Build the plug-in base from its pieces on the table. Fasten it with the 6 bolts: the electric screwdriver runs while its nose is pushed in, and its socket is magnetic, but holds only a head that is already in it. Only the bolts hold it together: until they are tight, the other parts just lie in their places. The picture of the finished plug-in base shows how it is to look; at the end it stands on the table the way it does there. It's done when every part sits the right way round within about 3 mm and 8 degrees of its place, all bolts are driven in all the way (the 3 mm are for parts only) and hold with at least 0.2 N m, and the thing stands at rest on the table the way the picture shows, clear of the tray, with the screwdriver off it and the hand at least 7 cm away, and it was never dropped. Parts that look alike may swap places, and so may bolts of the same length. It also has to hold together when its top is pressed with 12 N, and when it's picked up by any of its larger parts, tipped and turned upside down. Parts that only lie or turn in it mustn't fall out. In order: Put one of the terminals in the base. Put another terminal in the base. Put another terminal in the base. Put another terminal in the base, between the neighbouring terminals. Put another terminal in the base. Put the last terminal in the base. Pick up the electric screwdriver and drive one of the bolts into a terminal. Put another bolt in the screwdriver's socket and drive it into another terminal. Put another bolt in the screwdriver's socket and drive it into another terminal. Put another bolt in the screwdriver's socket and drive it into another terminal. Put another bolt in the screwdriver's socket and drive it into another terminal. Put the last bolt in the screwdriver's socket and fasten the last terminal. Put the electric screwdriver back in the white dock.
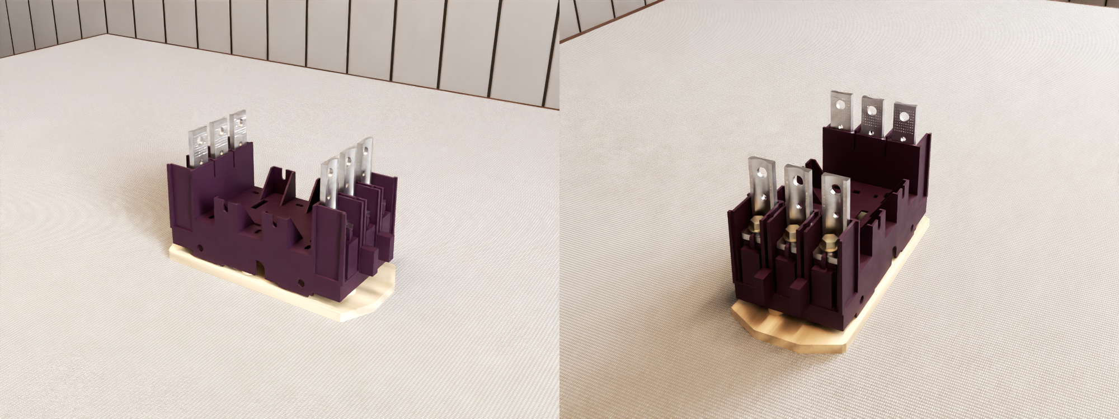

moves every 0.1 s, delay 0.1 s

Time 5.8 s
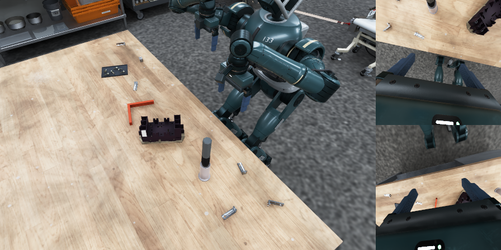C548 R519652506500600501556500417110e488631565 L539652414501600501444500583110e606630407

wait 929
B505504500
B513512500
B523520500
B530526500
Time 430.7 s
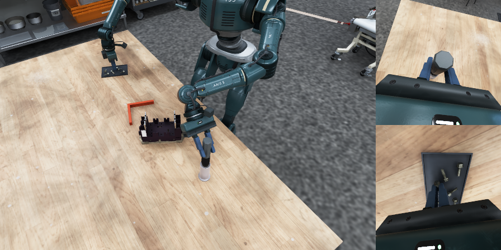C548 R392722557500600501543501409005e424628611 L519683377534570438412500452029e568634442

R501490499499501499500 L500481499
R504489494498503497500 L500477500
R508489488496505494500 L501475500500500500500
R512490481495507492500 L500475500
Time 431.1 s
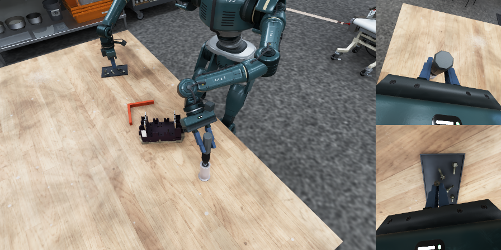C548 R393718555503600498539497408005e425627613 L519675377534571438412500452029e569631441

R515492475494509490500 L500475500e501486499
R517494470493510488500 L499477501
R518494468493511487500 L498477503500501500500
R518494466494510487500 L493478509501504500500
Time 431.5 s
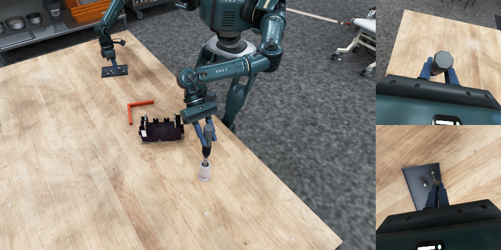C548 R400715544518598488525484405005e424628610 L519665377534571438412499452029e569626441

R518494466494510487500 L486480515502507500500
R518493466495510488500 L479482523502510500500
R518492467495509488500e496501483 L472485529503513501500e497491501
R518492467495509487500 L468488535503514501500
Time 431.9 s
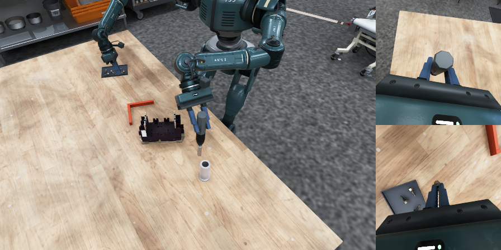C548 R408712529533591477506473404005e422629603 L511657385525573436407500463029e570622440

R518493468496509487500 L466490538502514501500
R517494468496508486500 L466491539502514500500
R517492467496508486500 L465489538502514500500e485492506
R518492467497508486500e498506481 L465489538502513501500
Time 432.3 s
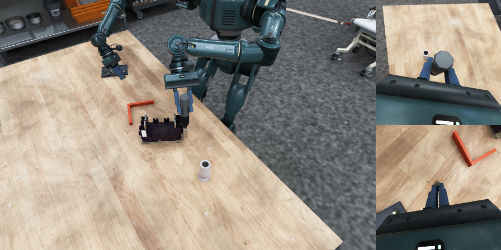C548 R415709515548581467488468406005e420631595 L497652401511575435401501484029e566620442

R519491468498508486500 L465489538501513501500
R518491468498508486500 L466489538501514501500
R519493468498507486500 L466491538500514500500
R518491467498507486500 L465490538500514501500
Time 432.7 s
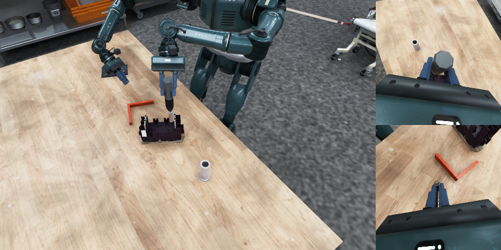C548 R424705501559569458470470409005e420635587 L482648417497576435400500504029e558617445

R518491468498506485500 L465490538500514501500
R518491468498506485500 L466492539499514501500
R517492467498506485500 L466493540498513501500e478494515
R517492467499506484500e505512475 L466493541498514501500
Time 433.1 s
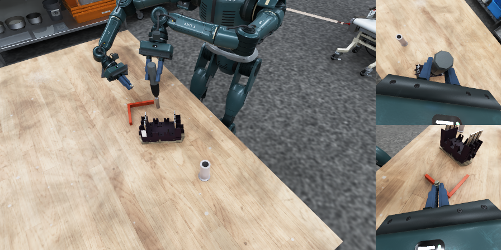C548 R432701487569554451456477413005e421640578 L466645434483576437403499525029e549616450

R517492469499505484500 L466493540498514501500
R516491470499504484500 L466496540498514501500
R515492472500504485500 L467499538498514501500
R513493476500503486500 L471503533498513501500
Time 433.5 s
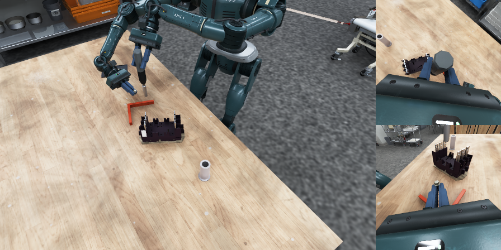C548 R439698473576536446446488417005e424646567 L451643451469573439410499544029e539614457

R510494481500503488500 L477505527498512501500e488501512
R508495486500502490500 L483507520498509501500
R506496490500501493500 L489506514498506501500
R503497494499501495500 L494505507499503501500
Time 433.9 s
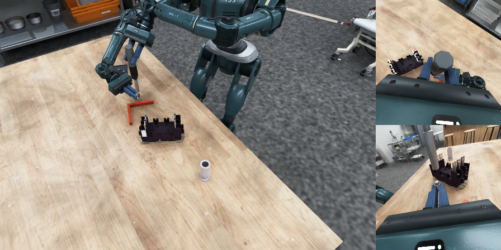C548 R443696466579523443442498419005e428651560 L442646461459571443418499557029e533615463

R502499496 L498503503500502500500
L500501501500501500500
hold
hold
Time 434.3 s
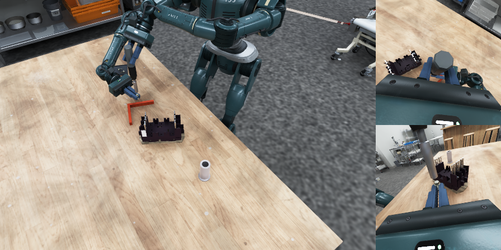C548 R444695464579520442441499419005e429652558 L441647462457571443420499559029e532616463

hold
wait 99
L500501500
L501503500
L501505500
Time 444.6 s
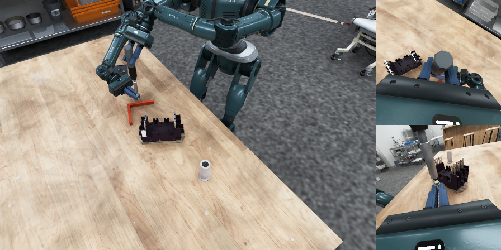C548 R444695465579520442441499419005e429652558 L441647462457571443420499559029e532616463

L501506500
L500506500
L500506500
L500505500
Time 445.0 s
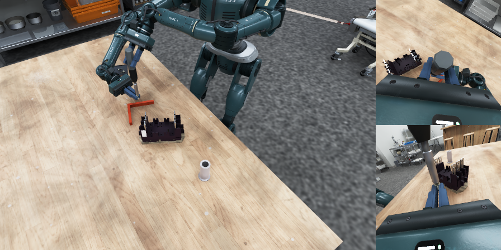C548 R444695465579520442441499419005e429652558 L441650462457571443420499559029e533618463

L500504500
R500498500500500499500 L500505500
R500497500 L500506500
L501505500
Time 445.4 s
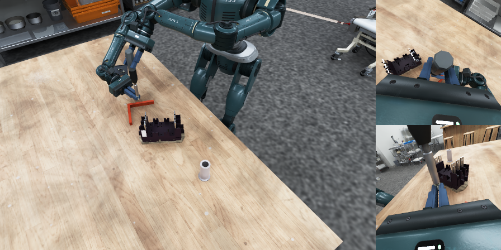C548 R443696465579521443441500419005e429652558 L441652462457570443420499559029e533619463

hold
hold
hold
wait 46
R500499500499500500517
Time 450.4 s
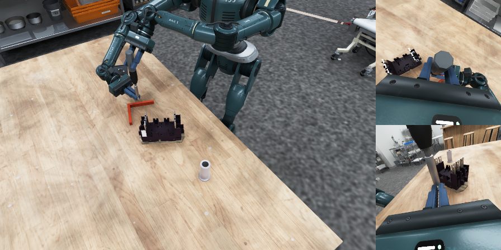C548 R443696465579521443441500419005e429652558 L441652462457570443420499559029e533619462

hold
hold
hold
hold
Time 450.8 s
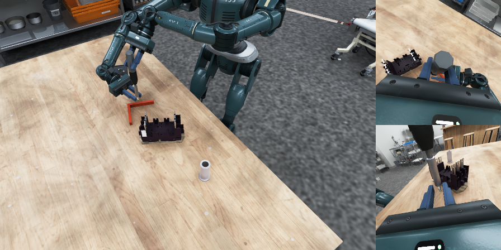C548 R443695464579520442441499419022e429652558 L441653462457570443420499559029e533619462

hold
hold
hold
hold
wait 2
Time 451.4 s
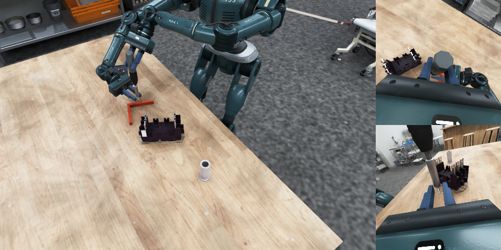C548 R443695465579520442441499419022e429652558 L441653462457571443420499559029e533619462

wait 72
R498499502 L500498501
R496498504 L500496501
R492498508502500501500e496492503 L500492500
R488499513505500502491 L500489499
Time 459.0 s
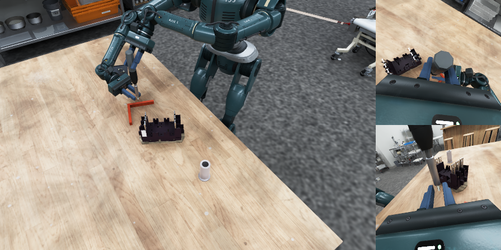C548 R442695466579520442441499419022e428652559 L441652462458571443420499559029e533619463

R482500522510501504500 L501487495
R479503530515503506500 L502487490
R475505538518504508500 L504489483
R472507543521505509500 L506492477
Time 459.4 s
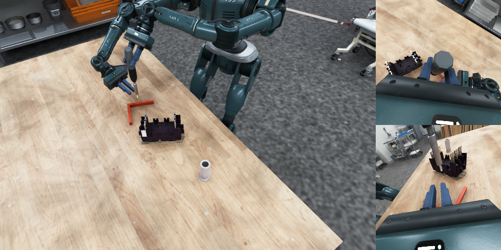C548 R434696476576536445439509421013e424645565 L441647459457571443420499559029e533617462

R470507545522506509500 L508494471e514495487
R469507546521507509500 L508495468
R469507547520508510500 L509495466
R470508548520508510500 L509497467
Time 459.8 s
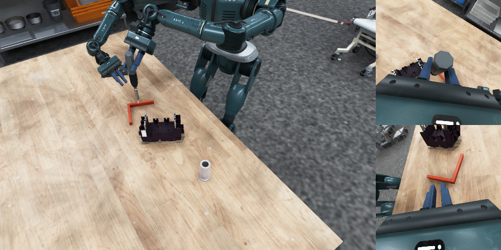C548 R421699496564561453429522433013e420634579 L445645446457571443420499559029e539615457

R470508547519508510500 L508498468499500500500
R469508545518509511500e500482521 L507500469
R469507545518510511500 L508503471
R468507546517511511500 L508506473
